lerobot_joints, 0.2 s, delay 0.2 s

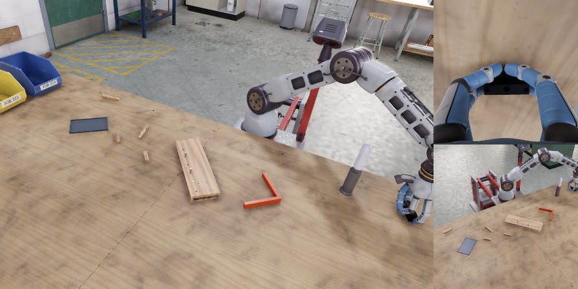R joints -64 44 72 0 64 -133, 616 612 19, 0 0 -100, -95 -31 0, 2, tips 18 -12 144, 18 6 143, -18 43 146, -18 -41 147. Torso joints 200. Base. Camera 1562 265 764, -75 -28 -59, -42 91 9
{"j1.pos": -64.3, "j2.pos": 44.1, "j3.pos": 71.6, "j4.pos": -0.1, "j5.pos": 64.2, "j6.pos": -133.4, "grip.pos": 2, "thumb_x.pos": 18.4, "thumb_y.pos": -12.3, "thumb_z.pos": 144.4, "index_x.pos": 18.4, "index_y.pos": 6.2, "index_z.pos": 142.9, "middle_x.pos": -18.4, "middle_y.pos": 43.3, "middle_z.pos": 146.4, "ring_x.pos": -18.4, "ring_y.pos": -41.1, "ring_z.pos": 146.7, "t1.pos": 199.6, "forward.pos": 0.0, "left.pos": 0.0, "turn_left.pos": 0.0}

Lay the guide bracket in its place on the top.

{"j1.pos": -64.3, "j2.pos": 43.3, "j3.pos": 70.7, "j4.pos": -0.1, "j5.pos": 65.8, "j6.pos": -133.3, "grip.pos": 2, "thumb_x.pos": 18.4, "thumb_y.pos": -12.3, "thumb_z.pos": 144.5, "index_x.pos": 18.4, "index_y.pos": 6.5, "index_z.pos": 142.7, "middle_x.pos": -18.4, "middle_y.pos": 31.5, "middle_z.pos": 145.4, "ring_x.pos": -18.4, "ring_y.pos": -31.0, "ring_z.pos": 145.7, "t1.pos": 199.6, "forward.pos": 0.0, "left.pos": -0.1, "turn_left.pos": 0.0}
